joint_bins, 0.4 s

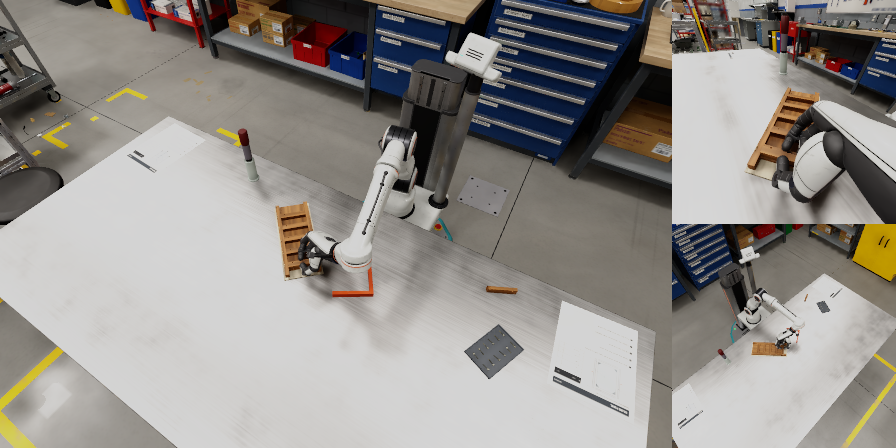R joints -10 23 83 -81 116 125, 634 -104 784, 34 -39 -85, -75 -66 0, 2, tips 24 50 154, 26 84 157, 9 63 91, -14 60 81, -31 58 74. Torso joints 179. Base. Camera 1155 350 1847, -53 -32 -78, -52 86 0

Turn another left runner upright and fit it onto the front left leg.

127 126 125 124 134 121 6 128 128 128 128 128 128 128 128 128 128 128 128 128 128 128 128 128 128 128
